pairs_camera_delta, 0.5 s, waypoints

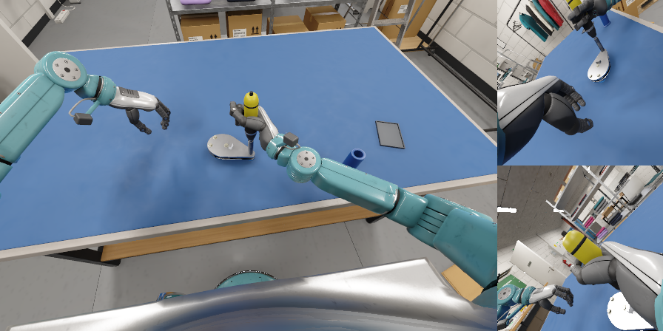R -57 -124 489, -99 -14 -3, 11 -85 52, 0, tips 36 65 102, 20 36 70, 5 36 69. L -270 -111 579, 1 53 85, -88 41 -25, 30, tips 15 -25 125, 21 -69 125, 4 -70 125. Base. Head -8 58. Camera 1296, 0 -53 -85

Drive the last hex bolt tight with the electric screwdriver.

R: position x=+0 y=+2 z=+4 rotation rx=-0.1 ry=-0.3 rz=+0.2 thumb thumb_x=-2 thumb_y=+5 thumb_z=-3 index index_x=+2 index_y=+10 index_z=-16 middle middle_x=+0 middle_y=+10 middle_z=-12 | L: position x=+0 y=+0 z=+0 grip=+1 thumb thumb_x=+0 thumb_y=+0 thumb_z=+0 | base forward=+0 left=+0 turn_left=+0.0
